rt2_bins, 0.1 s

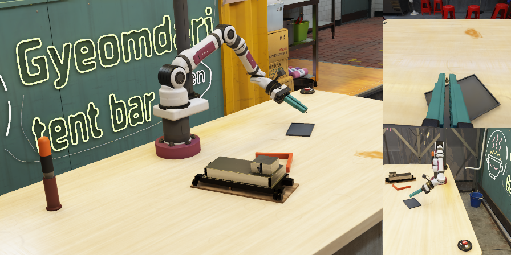R 214 489 81, 89 10 -45, 5 -99 -11, 6. Camera 1545 -1274 748, -72 63 -31, 67 74 -7

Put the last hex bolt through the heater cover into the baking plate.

0 141 121 135 134 135 125 243
